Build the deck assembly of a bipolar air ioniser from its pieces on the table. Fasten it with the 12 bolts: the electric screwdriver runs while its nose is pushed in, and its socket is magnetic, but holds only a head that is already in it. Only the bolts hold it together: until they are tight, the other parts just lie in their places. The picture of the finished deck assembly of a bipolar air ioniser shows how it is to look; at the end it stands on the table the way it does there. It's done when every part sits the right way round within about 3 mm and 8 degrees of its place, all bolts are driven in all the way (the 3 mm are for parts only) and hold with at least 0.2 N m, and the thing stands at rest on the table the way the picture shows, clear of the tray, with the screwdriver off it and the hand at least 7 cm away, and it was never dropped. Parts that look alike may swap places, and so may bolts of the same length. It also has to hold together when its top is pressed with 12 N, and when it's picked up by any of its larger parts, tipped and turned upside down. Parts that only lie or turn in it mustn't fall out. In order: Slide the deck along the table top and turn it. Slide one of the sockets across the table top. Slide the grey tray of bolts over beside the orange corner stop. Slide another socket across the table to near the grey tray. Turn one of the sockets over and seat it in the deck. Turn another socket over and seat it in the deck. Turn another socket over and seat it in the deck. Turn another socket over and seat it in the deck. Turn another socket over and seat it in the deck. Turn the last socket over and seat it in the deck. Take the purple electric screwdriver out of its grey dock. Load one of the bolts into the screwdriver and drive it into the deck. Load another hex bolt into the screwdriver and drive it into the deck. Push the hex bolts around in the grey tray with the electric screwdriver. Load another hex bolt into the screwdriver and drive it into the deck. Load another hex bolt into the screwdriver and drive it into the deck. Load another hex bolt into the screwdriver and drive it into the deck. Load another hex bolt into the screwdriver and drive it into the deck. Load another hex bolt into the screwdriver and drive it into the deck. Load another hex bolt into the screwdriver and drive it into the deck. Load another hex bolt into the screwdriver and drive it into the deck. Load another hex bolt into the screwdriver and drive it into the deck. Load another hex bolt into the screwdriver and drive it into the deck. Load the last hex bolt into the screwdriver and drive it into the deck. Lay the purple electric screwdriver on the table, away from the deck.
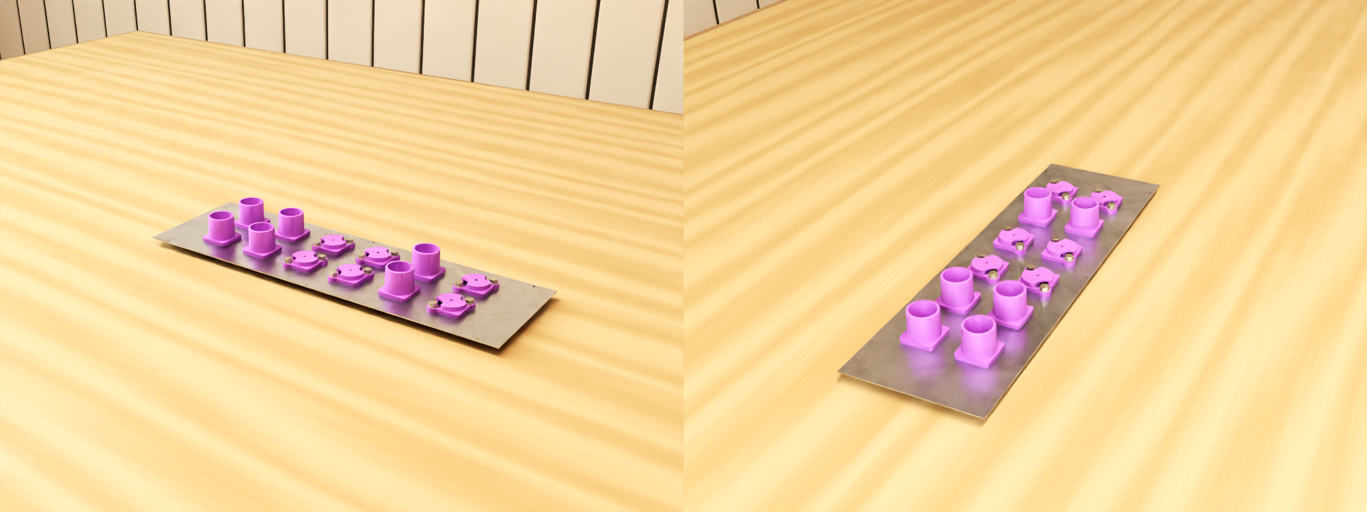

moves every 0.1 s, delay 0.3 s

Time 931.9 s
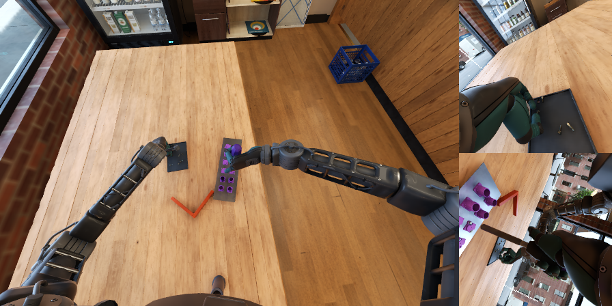C566 R496627309433529568429500429000t566595579i521530572m505527564r488530563e616580249 L426675330508600504548500412003t518467607i518440608m506457574r490459566e386628228 E507566

L500500500
hold
hold
Li499500501
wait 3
Li500499500
L499502500t500497500i501504500
Lt500495500i501505500
L500502500i501505500
Li501506499
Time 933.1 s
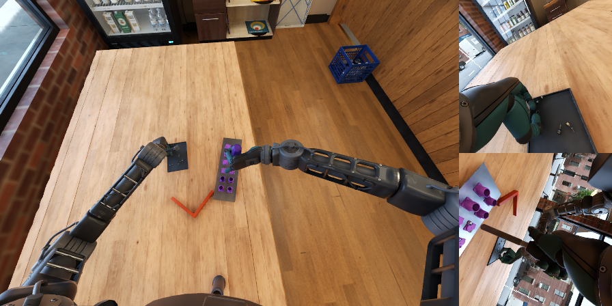C566 R496627309433529568429500429000t566595579i521530572m505527564r488530563e616580249 L426675330508600504548500412003t518467607i518440608m506457574r490459566e386628227 E507566

hold
Lt500499500i500503500
Li499500500
Lt500499499i500502499m500500499r500500499
Lt500497497i500504497m500500497r500500497
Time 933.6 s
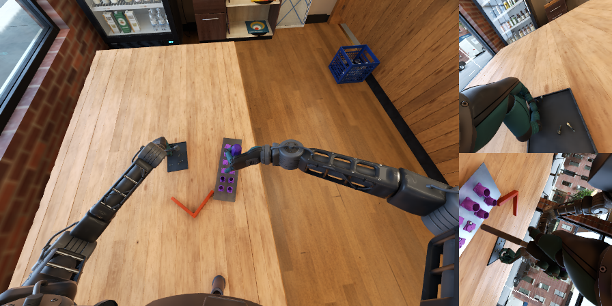C566 R496627309433529568429500429000t566595579i521530572m505527564r488530563e616580249 L425676330508600504548500412000t518461606i520448608m506457574r490459566e386629227 E507566

Lt500496497i501505497
Lt501495497m500500497r500500497
Lm500500497r500500497
Lm500500497r500500497
Lm500500497r500500497
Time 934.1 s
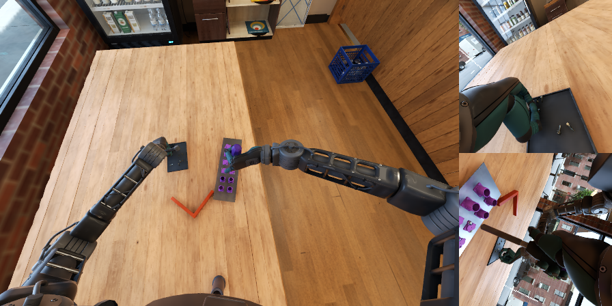C566 R498629315432529568429500429000t566595579i521530572m505527564r488530563e618582255 L428677336508600504548500412000t518462606i519449607m507457572r490459563e388631233 E507566

Lm500500497r500500497
Lm500500497
Lm500500497r500499498
Lm500500497
Lm500499498r500499498
